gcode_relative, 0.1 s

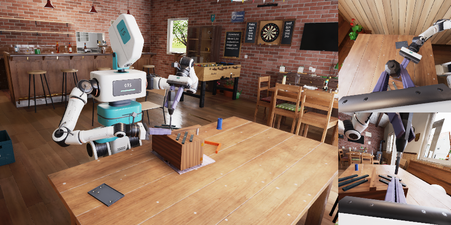R 507 33 986, 43 90 -11, 90 -43 0, 2. L 513 30 1134, 15 -55 -82, -97 -26 0, 34. Base. Camera 1385 -744 1457, -72 63 -30, 65 76 4

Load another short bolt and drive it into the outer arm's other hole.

T1 G91 G1 X0.1 Y0.0 Z0.4 A0.0 B0.0 C0.0 S0.0
T2 G91 G1 X-0.2 Y-0.1 Z-3.5 A0.0 B0.0 C0.0 S24.3
